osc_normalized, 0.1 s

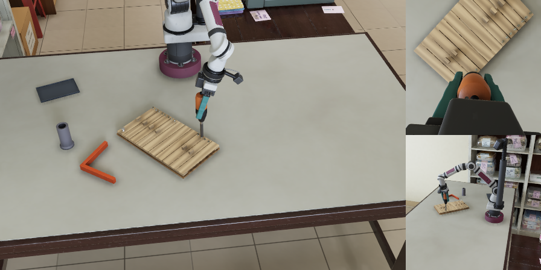R 459 28 138, -5 -27 -96, -99 17 0, 37. Camera 1654 -99 1130, -73 8 -67, 12 99 -1

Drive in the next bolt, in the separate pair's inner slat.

[0.001, 0.000, -0.016, 0.000, 0.000, 0.000, 0.32]
